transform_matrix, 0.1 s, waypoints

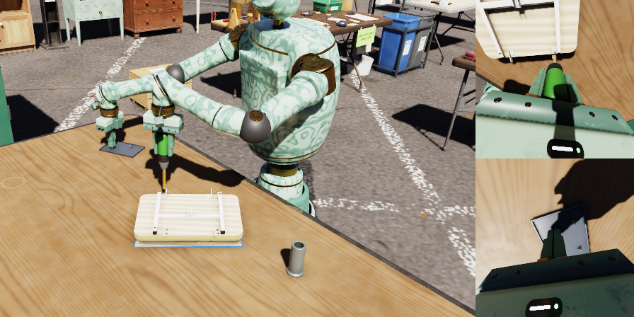R 599 -312 23, 0 1 -100, -78 -62 0, 0. L 541 133 193, 0 -1 -100, 76 -65 1, 33. Base. Camera 963 1350 849, -43 -77 -47, -89 46 6
right matrix: 0.622 -0.783 -0.001 0.599 -0.783 -0.622 0.005 -0.312 -0.005 -0.002 -1.000 0.023; gripper: 0.000
left matrix: 0.647 0.763 0.002 0.541 0.763 -0.647 -0.006 0.133 -0.003 0.005 -1.000 0.193; gripper: 0.033
base: 0.000 0.000 0.000

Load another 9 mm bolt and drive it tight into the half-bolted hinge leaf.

right matrix: 0.611 -0.792 -0.001 0.599 -0.792 -0.611 -0.003 -0.311 0.002 0.003 -1.000 0.023; gripper: 0.009
left matrix: 0.650 0.760 -0.005 0.541 0.760 -0.650 -0.005 0.133 -0.007 -0.001 -1.000 0.193; gripper: 0.023
